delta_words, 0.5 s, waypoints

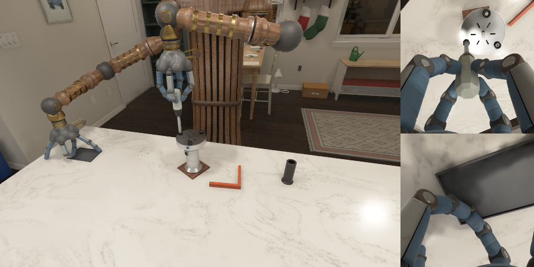R -707 664 900, 0 100 0, 19 0 -98, 0, tips 0 -7 162, 130 0 169, 0 9 162, -131 0 168. L -108 320 792, 0 100 -1, 98 0 -19, 27, tips 0 22 178, 22 -2 176, -3 -24 178, -24 2 178. Base. Camera 1434, -2 53 85, 100 5 0

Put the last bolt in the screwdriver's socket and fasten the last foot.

R down 1 tipaway 0t500502498i501500499m500497498r500500501 L down 8 away 1 tipaway 0 close 15t502477486i471502482m502532480r532499480 B500500500
